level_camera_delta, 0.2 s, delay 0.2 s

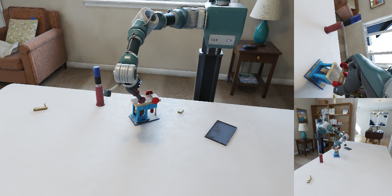R -33 531 913, 49 84 24, -43 0 90, 53, tips 15 0 124, 15 92 125, 6 44 65, -10 42 58, -21 41 52. Base. Camera 662, 1 51 86, 100 -1 0

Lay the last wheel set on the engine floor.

R501505500500500500485t500506501i500495501m500500500r500500500l500500500 B500500500
